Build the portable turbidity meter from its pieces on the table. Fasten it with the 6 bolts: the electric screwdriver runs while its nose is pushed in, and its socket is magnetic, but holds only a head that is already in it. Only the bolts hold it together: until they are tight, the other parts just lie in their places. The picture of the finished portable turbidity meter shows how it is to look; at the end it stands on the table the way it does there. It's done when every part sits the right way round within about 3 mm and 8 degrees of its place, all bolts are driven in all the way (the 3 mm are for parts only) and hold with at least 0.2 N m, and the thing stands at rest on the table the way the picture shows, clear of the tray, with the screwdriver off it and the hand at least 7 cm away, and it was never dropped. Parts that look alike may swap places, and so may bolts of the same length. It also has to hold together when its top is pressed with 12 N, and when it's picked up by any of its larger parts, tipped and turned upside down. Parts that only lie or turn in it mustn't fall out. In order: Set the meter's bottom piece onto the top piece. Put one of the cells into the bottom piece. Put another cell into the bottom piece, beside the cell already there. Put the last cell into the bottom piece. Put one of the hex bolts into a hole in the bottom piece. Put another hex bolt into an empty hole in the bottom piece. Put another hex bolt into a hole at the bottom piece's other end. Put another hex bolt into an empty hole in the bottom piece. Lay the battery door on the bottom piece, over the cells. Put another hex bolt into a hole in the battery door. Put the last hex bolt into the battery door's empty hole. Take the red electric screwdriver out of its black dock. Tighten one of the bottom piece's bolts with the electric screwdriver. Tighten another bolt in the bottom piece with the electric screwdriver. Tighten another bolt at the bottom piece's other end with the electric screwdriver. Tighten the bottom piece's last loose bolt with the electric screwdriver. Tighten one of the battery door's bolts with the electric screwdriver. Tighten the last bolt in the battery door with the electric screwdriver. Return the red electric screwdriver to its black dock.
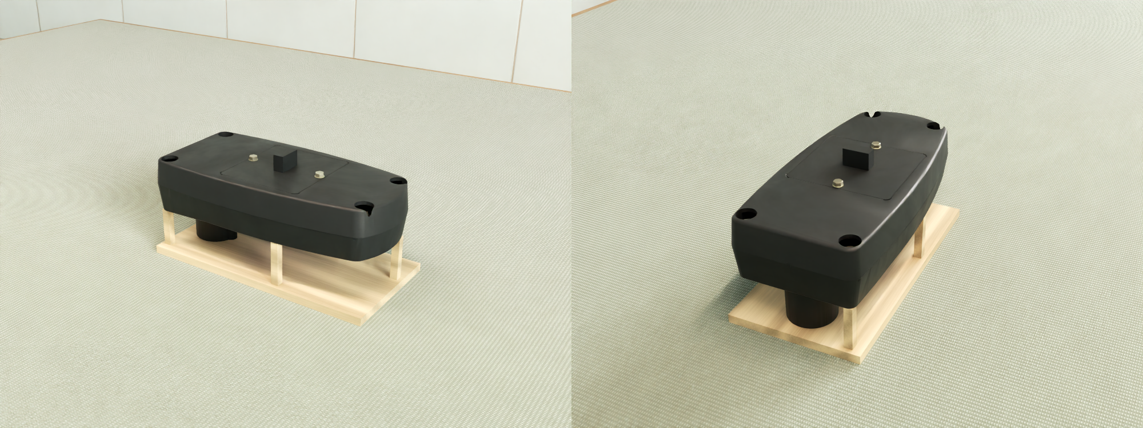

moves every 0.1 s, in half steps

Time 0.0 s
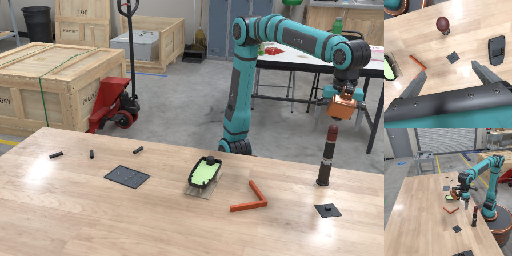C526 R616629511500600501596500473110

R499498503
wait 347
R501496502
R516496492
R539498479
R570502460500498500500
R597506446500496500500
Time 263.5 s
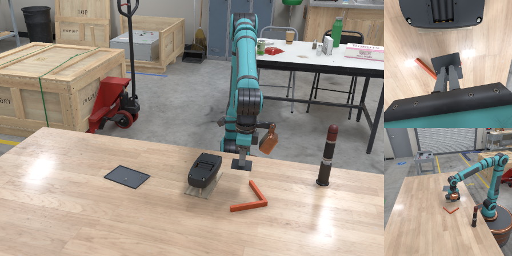C526 R543670522499600502523498597006

R369502554503520503500
R371506554503518503500
R384508549501516504500
R402510542501514504500
R432516528501510502500
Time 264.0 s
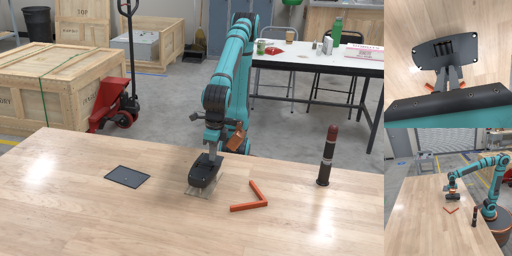C526 R519671531499600504534497594006

R458522518
R479522508501504502500
hold
hold
R499500503
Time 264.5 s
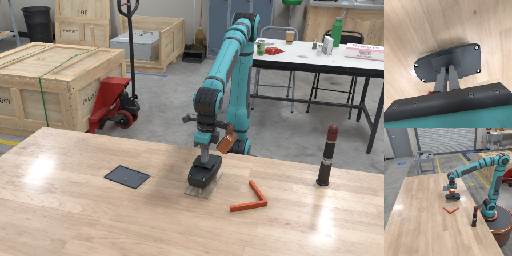C526 R514674533498600504537497593006

hold
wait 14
R501500502
R503506501
R503514501
R502518499
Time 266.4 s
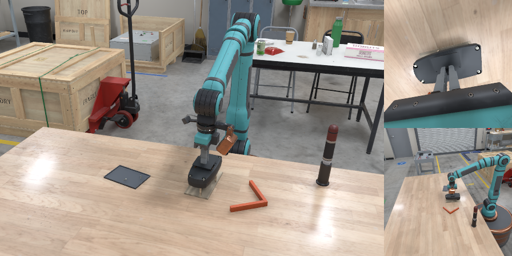C526 R514676533498600504537497593006

R500516500
R500512500
hold
R502502499
R504500499
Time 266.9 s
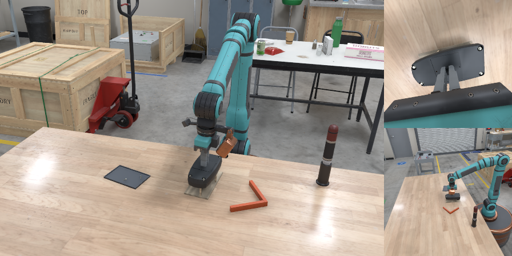C526 R514678533498600504537497593006

R503500497
R503500497
R503500497
R503500497497500499500
hold
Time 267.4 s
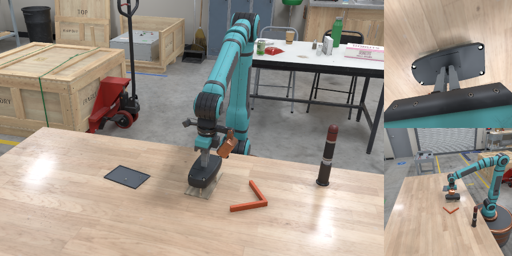C526 R514678532498600504537497593006

R503502497495500498500
R502502499495498498500
R502502499495498498500
hold
R502502499497498499500
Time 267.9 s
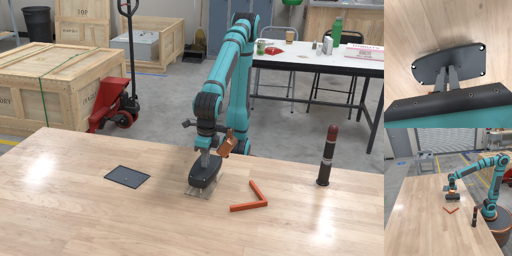C526 R514678532499600501536499593006

R502500499497498499500
R502500499497500499500
R501500502497504499500
R501500502
hold
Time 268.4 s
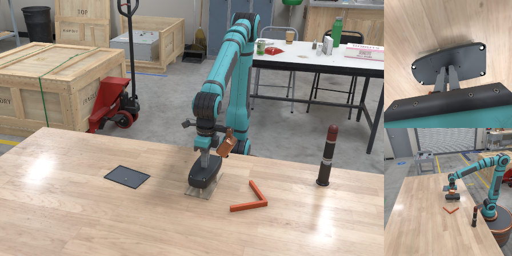C526 R514679532500600500537500593006

hold
R503500501500500500500
R503502501
hold
hold
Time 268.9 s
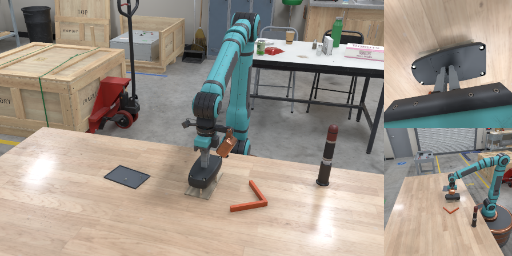C526 R514679532500600500537500593006

hold
hold
hold
hold
hold
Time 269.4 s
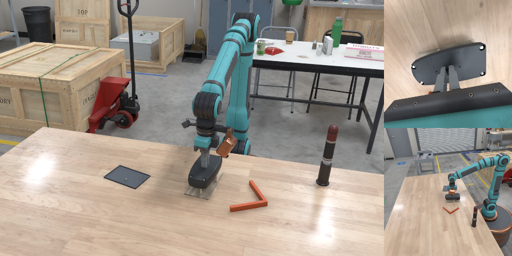C526 R514679532500600500537500593006

hold
hold
hold
R501502502500500500514
hold
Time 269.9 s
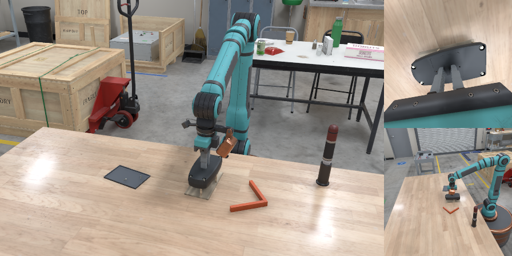C526 R515679532500600500537500593021

hold
hold
hold
hold
hold
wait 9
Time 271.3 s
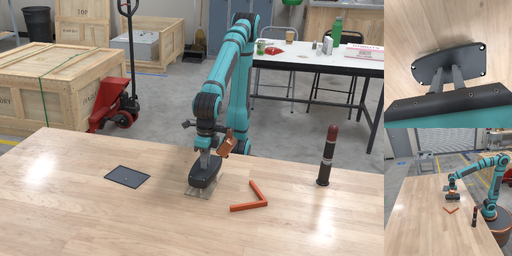C526 R515679532500600500537500593021

hold
hold
hold
hold
hold
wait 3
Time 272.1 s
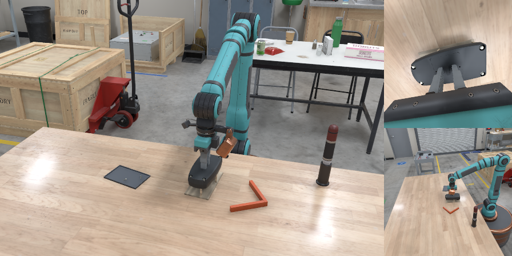C526 R515679532500600500537500593021

hold
hold
hold
hold
hold
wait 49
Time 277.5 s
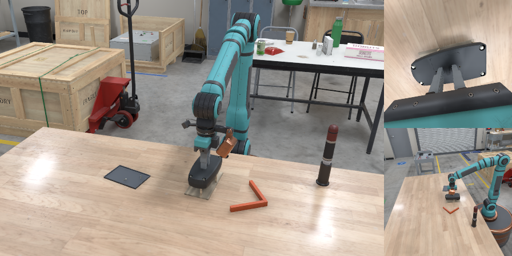C526 R514679532500600500537500593021

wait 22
R498484501500498500500
R494466502500496500500
R475458503498490501500
R453462505498482501500
R422474508500472500500
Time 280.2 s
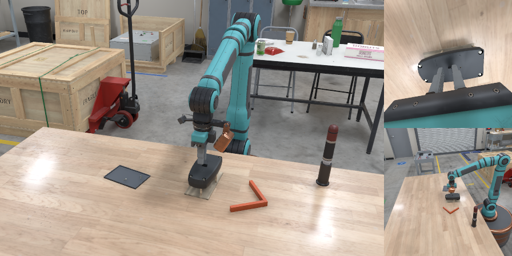C526 R510674532500600499531501595020

R395484510500464500500
R376492513500458500500
R366496513500456500492
R361498512501454502500
R359504513501454502500
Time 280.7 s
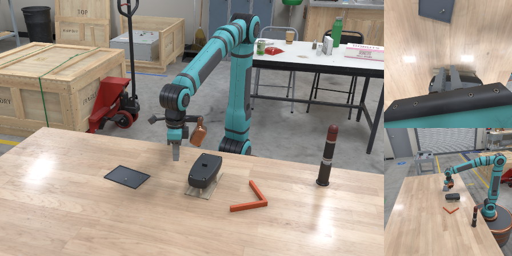C526 R486673534501600499503501600012

R359510513501454502500
R358518514501454502500
R359528513501454502500
R362536514501456504500
R375548514501458504500
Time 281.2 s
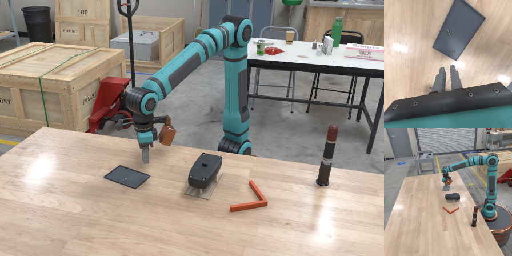C526 R458678536501600500473501596012

R389558512499462503500
R414564509499470503500
R439566508501478502500
R465558505501486502500
R484548502
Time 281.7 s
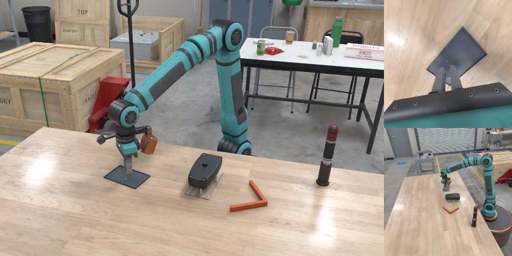C526 R444690537501600500456500590012

R494532500
hold
hold
hold
R503498501
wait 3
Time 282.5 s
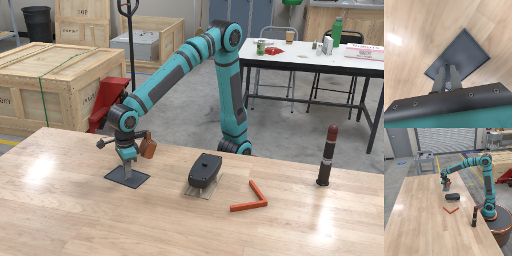C526 R443693537500600500456500590012

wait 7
R502502499500504500500
R504510499501508502500
R504518499501510502500
R504520499499510503500
R502516499498508501500
